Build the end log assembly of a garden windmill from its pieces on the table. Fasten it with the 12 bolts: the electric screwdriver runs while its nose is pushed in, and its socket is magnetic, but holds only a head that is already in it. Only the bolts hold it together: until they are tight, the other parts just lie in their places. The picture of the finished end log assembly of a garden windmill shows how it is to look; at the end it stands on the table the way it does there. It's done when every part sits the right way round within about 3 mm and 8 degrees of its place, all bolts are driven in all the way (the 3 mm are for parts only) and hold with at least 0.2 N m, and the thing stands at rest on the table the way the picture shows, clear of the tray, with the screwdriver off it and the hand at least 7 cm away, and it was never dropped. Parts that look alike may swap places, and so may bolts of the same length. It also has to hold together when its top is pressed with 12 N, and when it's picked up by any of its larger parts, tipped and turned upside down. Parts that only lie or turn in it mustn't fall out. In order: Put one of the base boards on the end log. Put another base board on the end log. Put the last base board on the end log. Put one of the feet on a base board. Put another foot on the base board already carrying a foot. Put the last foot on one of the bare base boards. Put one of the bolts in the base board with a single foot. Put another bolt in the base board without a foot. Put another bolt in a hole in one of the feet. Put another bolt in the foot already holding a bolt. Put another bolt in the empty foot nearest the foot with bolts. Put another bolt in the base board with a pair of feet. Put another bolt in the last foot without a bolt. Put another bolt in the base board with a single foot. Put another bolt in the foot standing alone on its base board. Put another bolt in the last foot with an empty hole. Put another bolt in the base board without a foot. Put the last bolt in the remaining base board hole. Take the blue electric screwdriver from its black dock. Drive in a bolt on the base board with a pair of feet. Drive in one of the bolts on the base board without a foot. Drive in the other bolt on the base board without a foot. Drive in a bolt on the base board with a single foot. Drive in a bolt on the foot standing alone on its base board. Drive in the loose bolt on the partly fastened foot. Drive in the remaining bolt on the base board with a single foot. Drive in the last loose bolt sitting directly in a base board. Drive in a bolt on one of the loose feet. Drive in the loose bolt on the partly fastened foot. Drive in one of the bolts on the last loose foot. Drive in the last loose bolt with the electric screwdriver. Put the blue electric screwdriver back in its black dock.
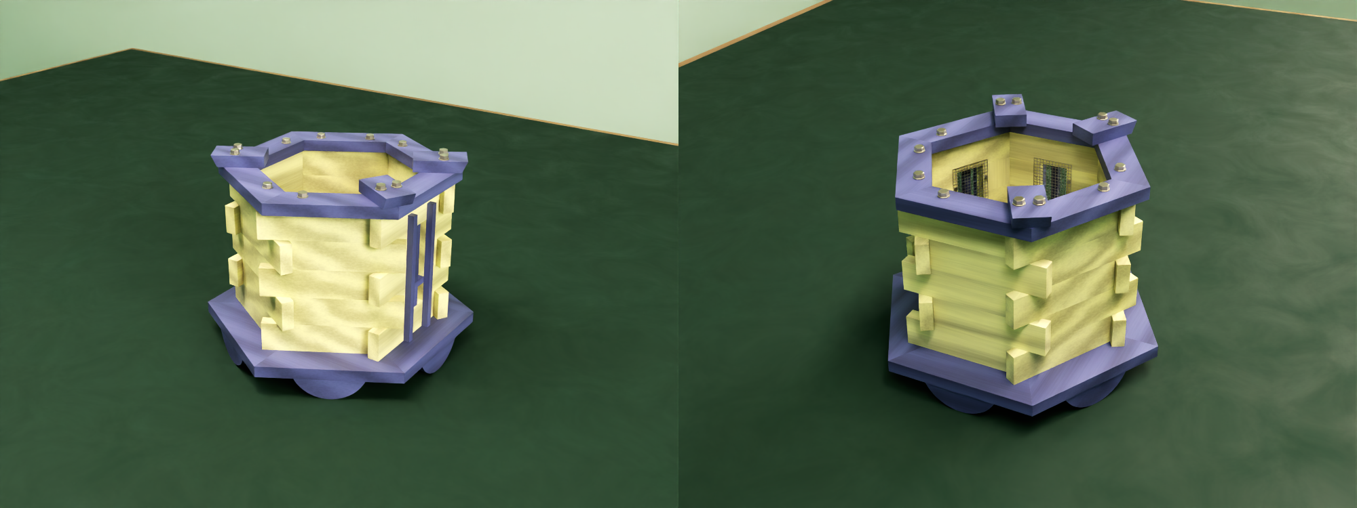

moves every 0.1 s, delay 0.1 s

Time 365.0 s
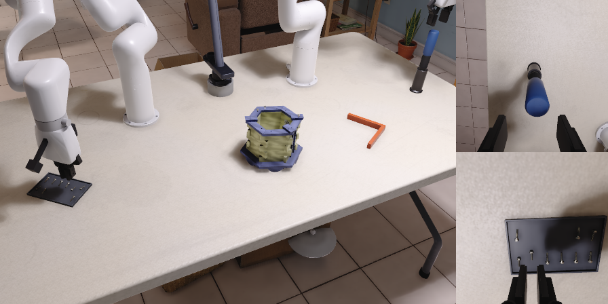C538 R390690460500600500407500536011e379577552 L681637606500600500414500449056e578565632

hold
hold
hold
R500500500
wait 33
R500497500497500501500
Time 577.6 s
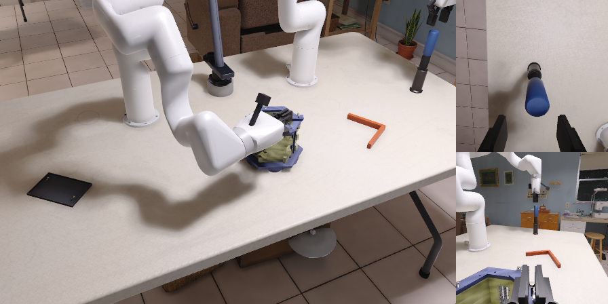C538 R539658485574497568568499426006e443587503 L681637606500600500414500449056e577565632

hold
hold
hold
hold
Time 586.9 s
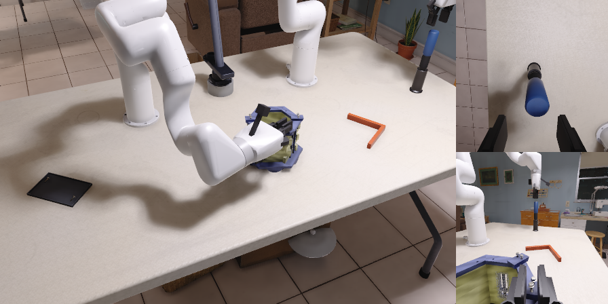C538 R539665485573497568568499426012e445592500 L681637606500600500414500449056e577565632

R498476493503500505500
R495481485508501511500
R490488475512503516500
R489490470514503520500
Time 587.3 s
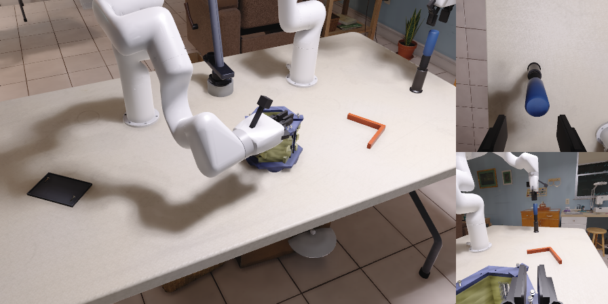C538 R538658482574499567567508426012e443588503 L681637606500600500414500449056e577565632

R487492468516503523500
R486492468516503523500
R485490467516504523500
R485491466516504523500
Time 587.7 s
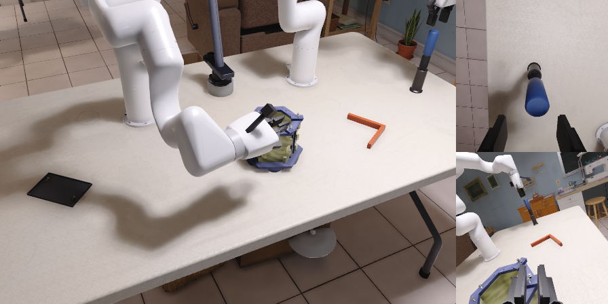C538 R533654469576508565556543429012e441587503 L681637606500600500414500449056e577565632

R485491466516504523500
R485492468516504522500
R485492468516505522500
R486493467516507522500
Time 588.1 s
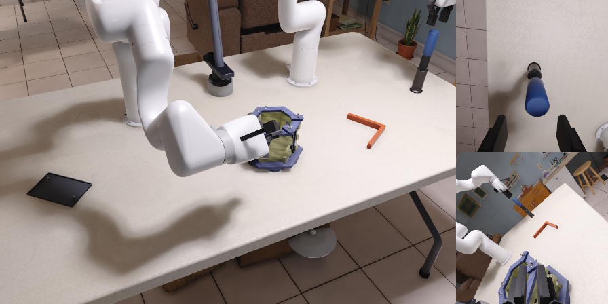C538 R526650456575519563532573440012e440589501 L681637606500600500414500449056e577565632

R487492466516508522500
R486492466516509522500
R486492468516509521500
R486493468515509521500
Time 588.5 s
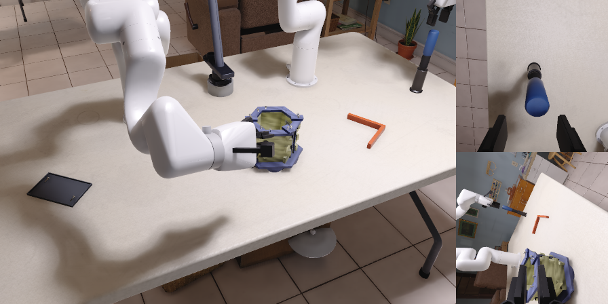C538 R521647442574529560500590457012e440593497 L681637606500600500414500449056e577565632

R485493470515510521500
R482494471515511521500
R478495474516512521500
R475498478516513520503
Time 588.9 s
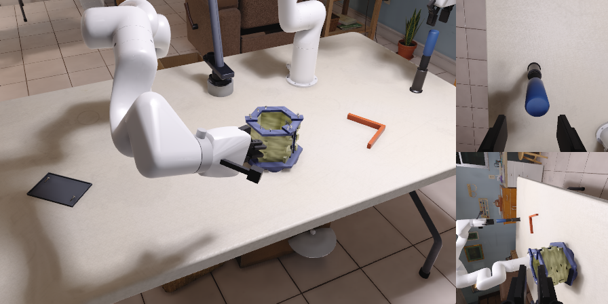C538 R514644429572538557467592479012e439600492 L681637606500600500414500449056e577565632

R473498484515514519503
R468499488514514519503
R465499490514515519496
R465501491514515519500
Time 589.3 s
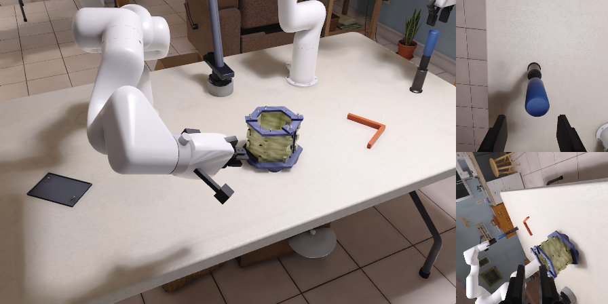C538 R503643422571547553441580508015e436602490 L681637606500600500414500449056e577565632

R464501492514516519500
R462500492514516519500
R462499492514516519500
R466500494514515518500
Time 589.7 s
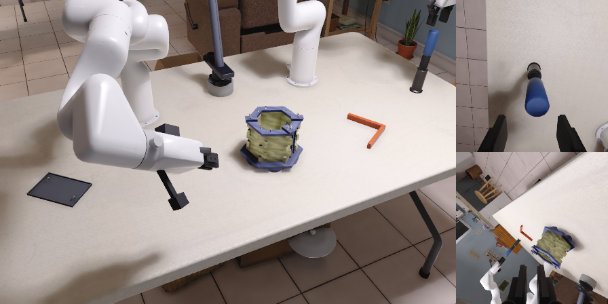C538 R487643418568556547427557538011e432599491 L681637606500600500414500449056e577565632

R464500493514516518500
R462502492513517518500
R463503491513518518500
R463502492513518517500
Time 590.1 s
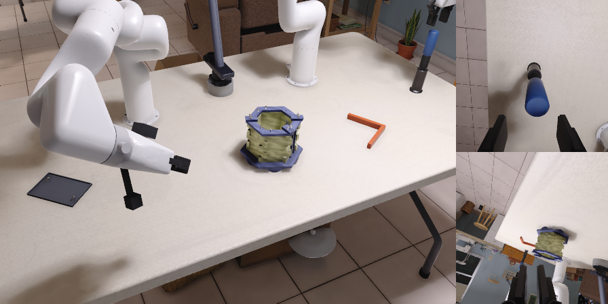C538 R473644415563564543428528564011e429599491 L681637606500600500414500449056e577565632

R461501492512519516500e494503498
R463501492511520516500
R467499493511520515500
R465501494511521515500
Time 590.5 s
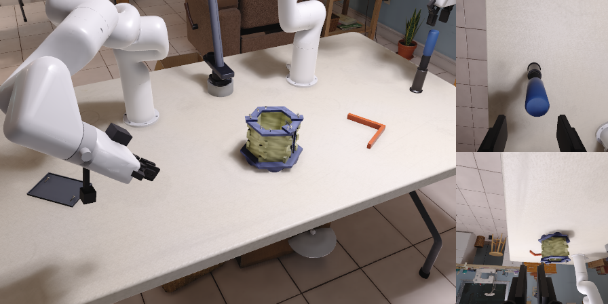C538 R457644411558572538446500584011e426599490 L681637606500600500414500449056e577565632

R464504497511522515500
R469504501510521514500
R471509505510522514500
R472513508509523513500
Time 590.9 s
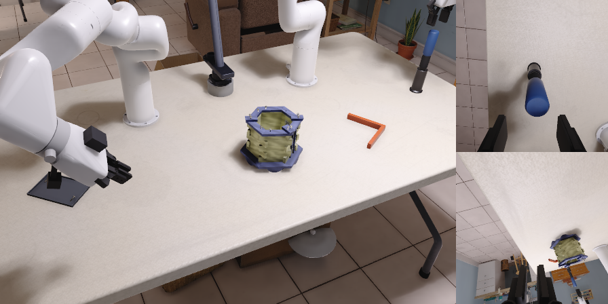C538 R443645410553578533476477594011e424597491 L681637606500600500414500449056e577565632

R475515513508523512500
R475518517508524512500
R476520520508525512500
R477521520507524512500
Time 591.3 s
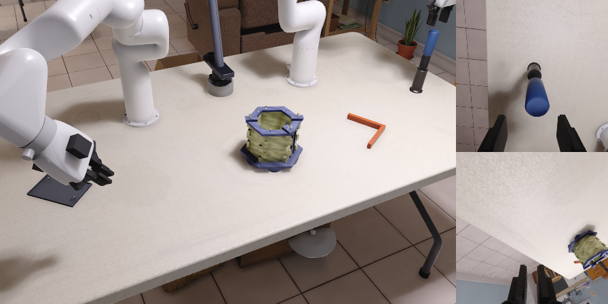C538 R432651414549583525514464592011e428588499 L681637606500600500414500449056e577565633

R477521521507524512500
R478521521507524512500e512485520
R478521522507525512500
R479521522507525512500
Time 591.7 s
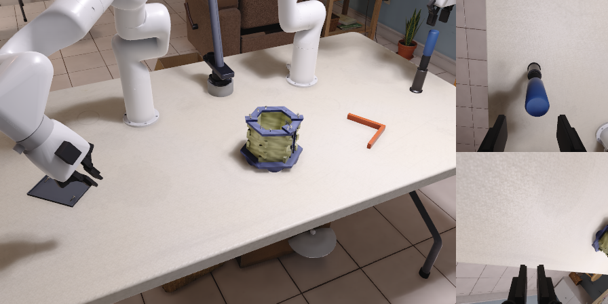C538 R422660423543588518550460577011e432580508 L681637606500600500414500449056e577565633

R478520521507525511500
R479521522506526510500
R479521522505526509500
R478520522504527508500
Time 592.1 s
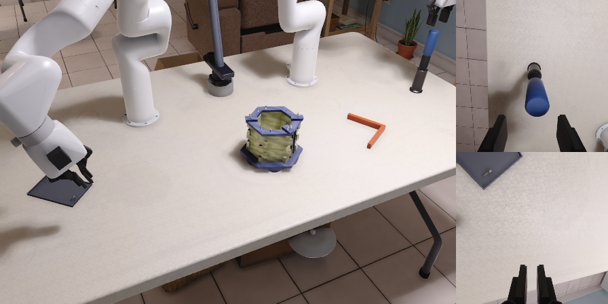C538 R413669432535593513580463548011e435576515 L681637606500600500414500449056e577565633

R479520521503527507500
R477520520503527507500
R477520521503527507500
R479520521503527507500e505496509
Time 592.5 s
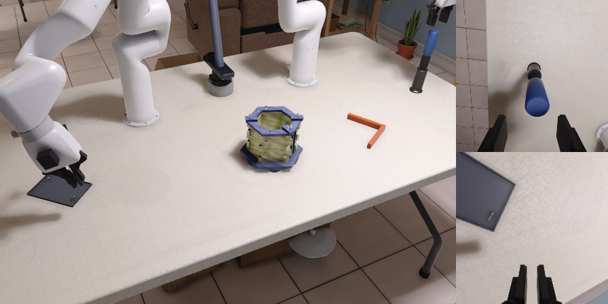C538 R404677440529596505595471512011e435573521 L681637606500600500414500449056e577565632

R479520521502527507500
R479521521502526507500
R483518517502522506500
R487514513502517505500
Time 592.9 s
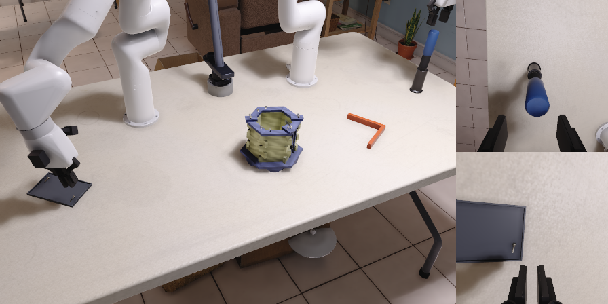C538 R395686449521598499594480474011e436572523 L681637606500600500414500449056e577565632

R492509509501510503500
hold
hold
R501500499
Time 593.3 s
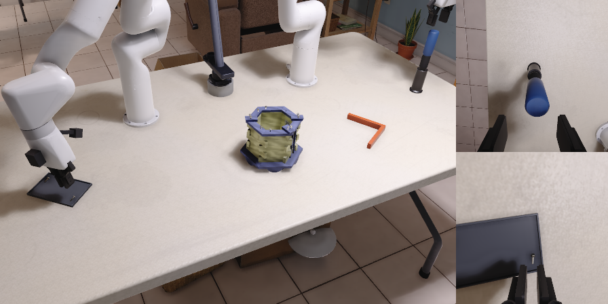C538 R391690453516599498589484458011e438572523 L681637606500600500414500449056e577565632

hold
hold
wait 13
R502505501
R505512503
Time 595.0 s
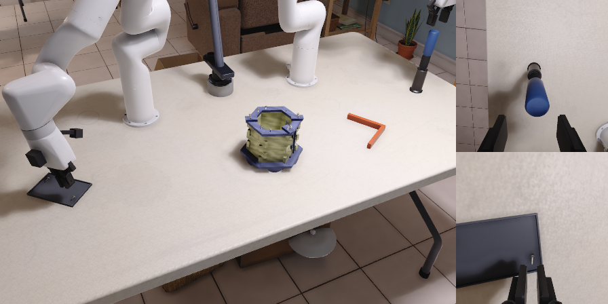C538 R391690453516599498589484458011e438572523 L681637606500600500414500449056e577565632

R507516505501499500500
R506516505
R504514503501500500500
R502513503
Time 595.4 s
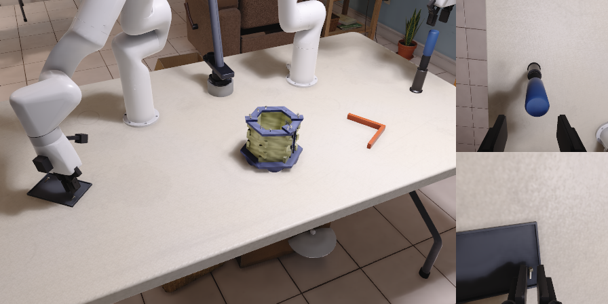C538 R393696455516599499590485459011e439574521 L681637606500600500414500449056e577565632

R501507500
R500503501
hold
hold
hold
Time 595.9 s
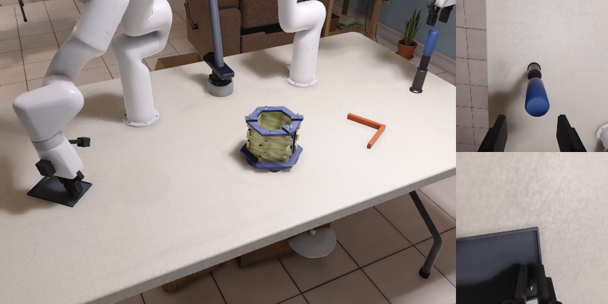C538 R394699455516599499590485458011e440575518 L681637606500600500414500449056e577565632

hold
R500501499
R500502499
R500503499
R500503500
R500503500
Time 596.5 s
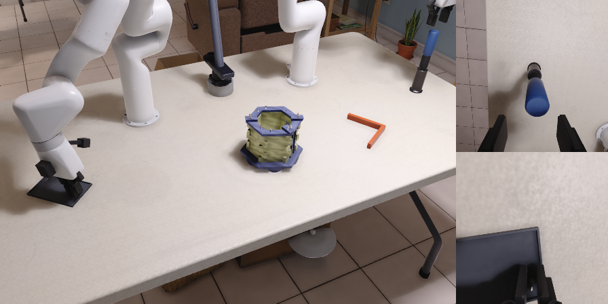C538 R394700455516599499590485458011e440575518 L681637606500600500414500449056e577565632

R500502500
R500502500
R500503499
R500504500
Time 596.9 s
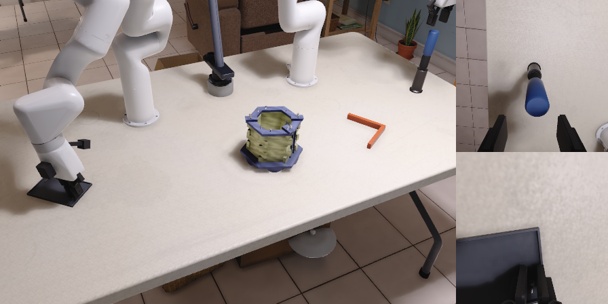C538 R394701455516599499590485458011e441576517 L681637606500600500414500449056e577565632

R500500500
hold
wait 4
R500500500500498500500
R498500500500492500500
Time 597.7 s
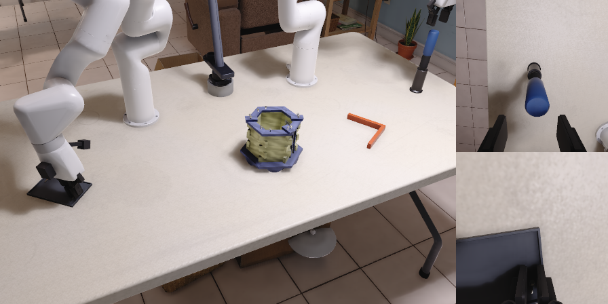C538 R394701455516599499590485459011e441576517 L681637606500600500414500449056e577565632

R495500501500485500500
R493500501500482500500
R494500501500482500500
R497500501499488504500
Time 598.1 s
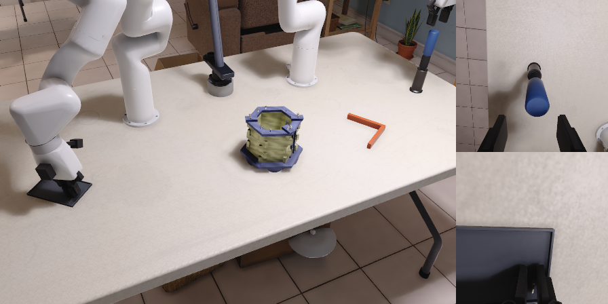C538 R392701455516599503596485478011e439576516 L681637606500600500414500449056e577565632

R500500501499496508500
R501500501498500511500
R501500499498500511500
R500500500499500507500
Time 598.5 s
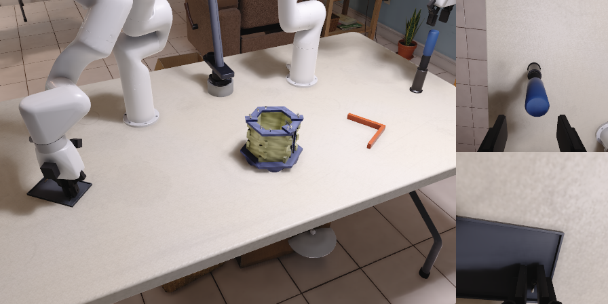C538 R391701455505600501599496485011e442576518 L681637606500600500414500449056e577565632

hold
hold
hold
hold
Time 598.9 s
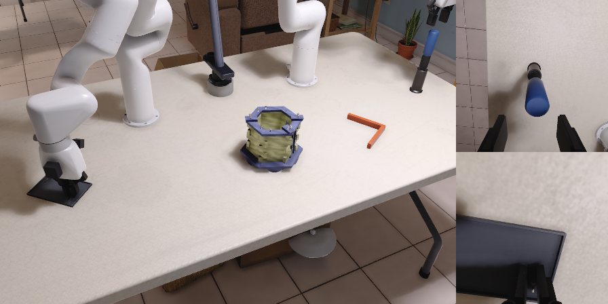C538 R391701455501600501599500485011e444576519 L681637606500600500414500449056e577565633

hold
R500502500
R500503500
R500504500
R499503500
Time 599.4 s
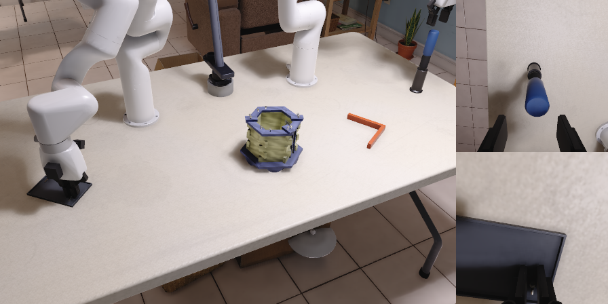C538 R391701455501600501599500485011e444576519 L681637606500600500414500449056e577565632

R500500500
hold
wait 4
R500500500500500500489
hold
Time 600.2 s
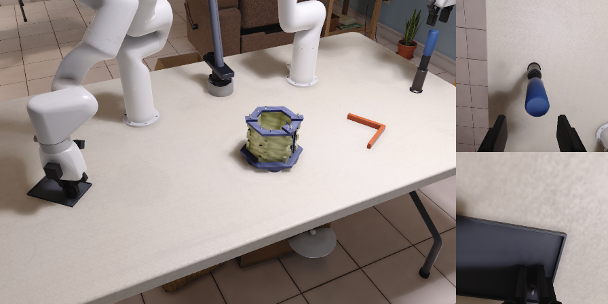C538 R391701455501600501599500485011e444576519 L681637606500600500414500449056e577565632

hold
hold
hold
hold
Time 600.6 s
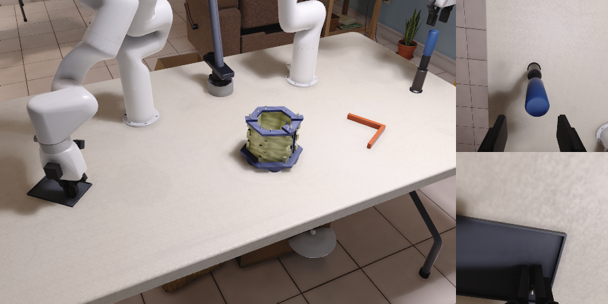C538 R391701455501600501599500485006e444576519 L681637606500600500414500449056e577565632

hold
hold
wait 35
R500497500
R500486499
